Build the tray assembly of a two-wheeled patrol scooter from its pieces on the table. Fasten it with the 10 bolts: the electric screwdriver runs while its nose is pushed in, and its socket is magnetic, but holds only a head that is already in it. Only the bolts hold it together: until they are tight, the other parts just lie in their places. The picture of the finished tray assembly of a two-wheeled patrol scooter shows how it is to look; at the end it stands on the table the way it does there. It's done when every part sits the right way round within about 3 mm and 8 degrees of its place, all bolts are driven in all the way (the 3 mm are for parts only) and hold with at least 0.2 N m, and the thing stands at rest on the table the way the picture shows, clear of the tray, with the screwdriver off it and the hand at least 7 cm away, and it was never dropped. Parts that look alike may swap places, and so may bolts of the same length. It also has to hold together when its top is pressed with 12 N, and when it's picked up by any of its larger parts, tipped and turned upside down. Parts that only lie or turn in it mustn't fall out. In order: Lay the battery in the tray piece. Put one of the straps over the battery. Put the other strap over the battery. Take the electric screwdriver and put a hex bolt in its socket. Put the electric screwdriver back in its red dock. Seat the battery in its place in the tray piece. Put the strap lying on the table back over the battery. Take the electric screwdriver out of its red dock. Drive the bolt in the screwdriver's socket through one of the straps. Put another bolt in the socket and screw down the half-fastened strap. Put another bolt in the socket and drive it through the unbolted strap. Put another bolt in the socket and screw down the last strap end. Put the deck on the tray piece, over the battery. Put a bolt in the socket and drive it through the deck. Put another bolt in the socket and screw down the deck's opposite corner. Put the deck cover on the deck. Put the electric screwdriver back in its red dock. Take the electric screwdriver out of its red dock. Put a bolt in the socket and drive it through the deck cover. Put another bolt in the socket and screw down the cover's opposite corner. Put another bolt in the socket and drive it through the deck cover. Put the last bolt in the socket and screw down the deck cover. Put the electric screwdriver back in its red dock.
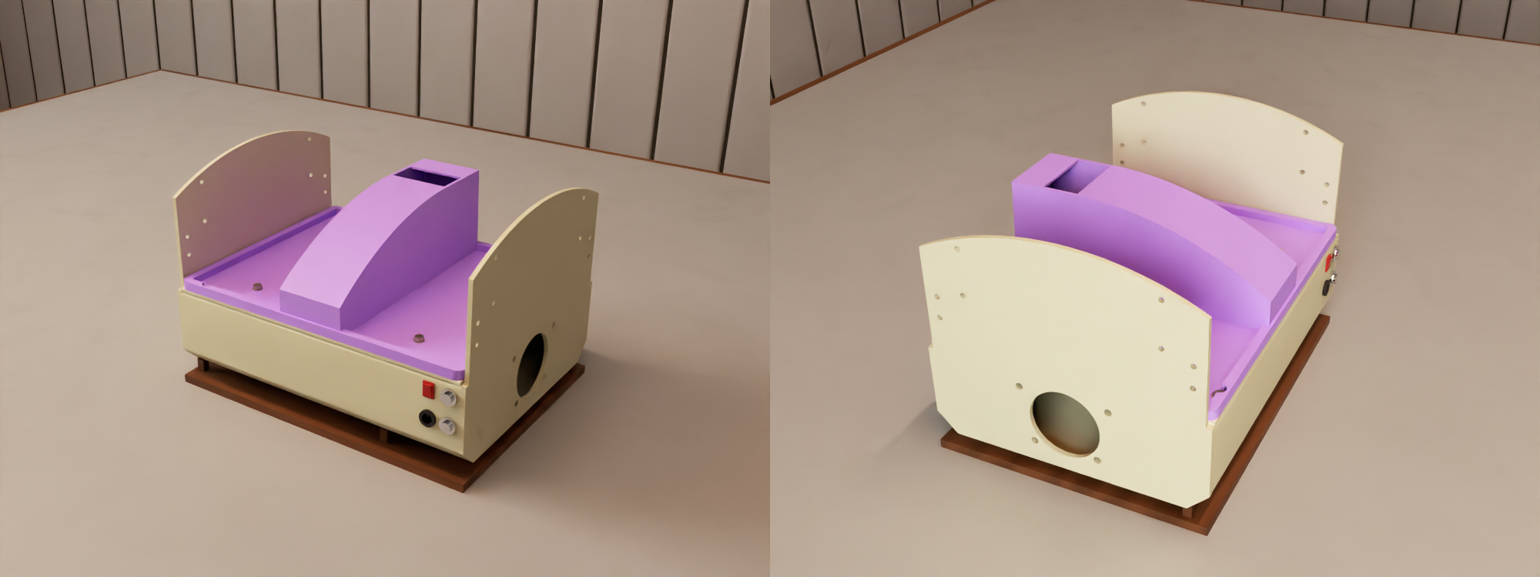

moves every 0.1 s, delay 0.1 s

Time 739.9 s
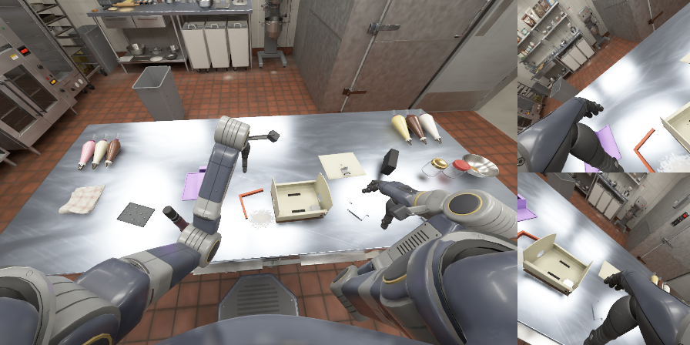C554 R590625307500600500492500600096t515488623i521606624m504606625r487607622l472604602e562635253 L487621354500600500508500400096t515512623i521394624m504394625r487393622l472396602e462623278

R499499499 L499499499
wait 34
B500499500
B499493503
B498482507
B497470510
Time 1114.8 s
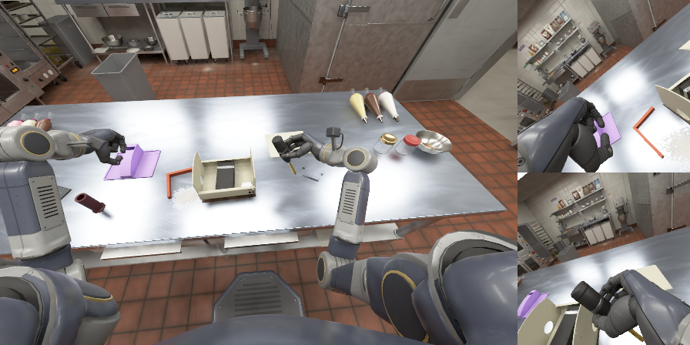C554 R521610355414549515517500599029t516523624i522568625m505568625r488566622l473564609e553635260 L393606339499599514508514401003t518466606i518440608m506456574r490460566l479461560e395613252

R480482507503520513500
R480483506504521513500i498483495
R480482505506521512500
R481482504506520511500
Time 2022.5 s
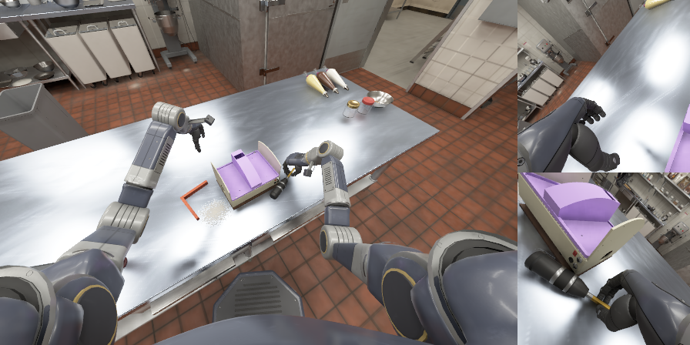C554 R538667368499600500419499559006t516539622i523560625m506560624r490542556l479541551e557628280 L439629380500600500508500400069t515496624i521411625m504411625r488410621l472409609e417609286

R501500499t501510497
R503500502
R506499505m499495498
R509498509500501500500t501510497i499493498m499494498
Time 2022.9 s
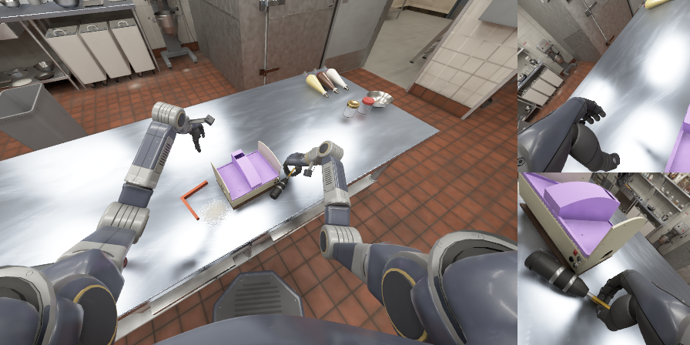C554 R539667368499600500419500559002t516541622i523558624m506559624r490543556l479541551e557627281 L439629380500600500508500400069t515496624i521411625m504411625r488410621l472409609e417609286

R510498511500502500500t500508497
R511498511501502500500i500495499
R511497511501502500500t500507498
R511497510m500498500
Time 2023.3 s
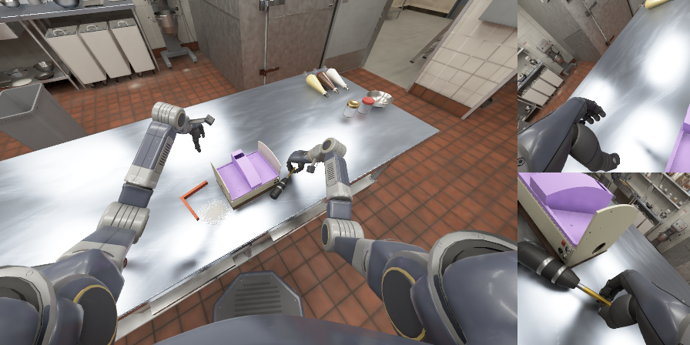C554 R543667373499600500420499561000t516545621i523555624m506554622r490543556l479541551e559625285 L439629380500600500508500400069t515496624i521411625m504411625r488410621l472409609e417609286

R511497510500501500500t500507498i499495499
R512498510500502500500i499494498m500497499
R512499509t500506498
R511500509500501500500i499496499m500496499
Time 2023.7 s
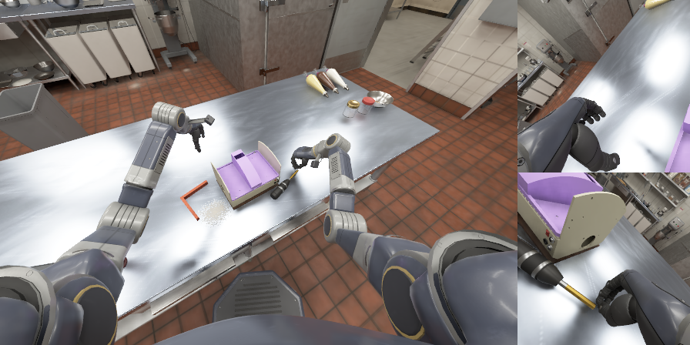C554 R549666379499600500422499563000t516548621i523553624m506554623r490543556l479541551e561621290 L439629380500600500508500400069t515496624i521411625m504411625r488410621l472409609e417609286

R499499498500500500500t501506498
Ri499496499
Rt501507497i500495498
Rm500496498
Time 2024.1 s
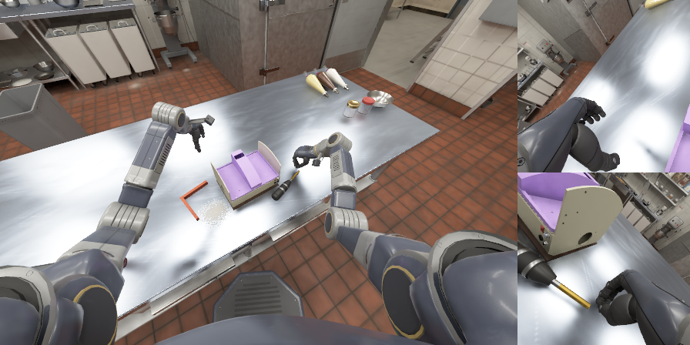C554 R549666379499600500422499563000t516548621i522552624m506553623r490543556l479541551e561621290 L439629380500600500508500400069t515496624i521411625m504411625r488410621l472409609e417609286

Ri499495498
hold
hold
R500499499
R504500503
